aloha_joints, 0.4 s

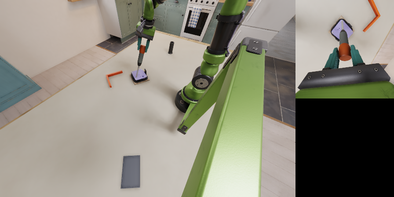R joints -8 2 -17 109 -12 68 36, 379 -42 989, 21 5 -98, 90 39 22, 37. Camera 21 439 1297, 33 -49 -81, -83 -56 0
[-0.141, 0.028, -0.304, 1.906, -0.214, 1.181, 0.632, 0.39]

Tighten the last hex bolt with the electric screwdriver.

[-0.045, 0.046, -0.381, 1.789, -0.257, 1.311, 0.429, 0.28]
